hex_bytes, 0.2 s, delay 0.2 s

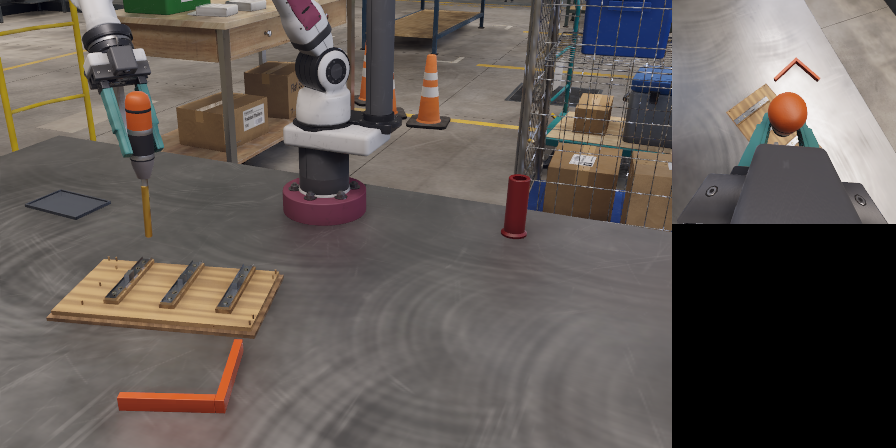R -278 301 945, 32 82 -47, -81 -2 -59, 34. Camera 1318, 0 41 91, 100 1 0

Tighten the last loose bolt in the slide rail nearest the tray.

7098E98ED7C1840887FF1
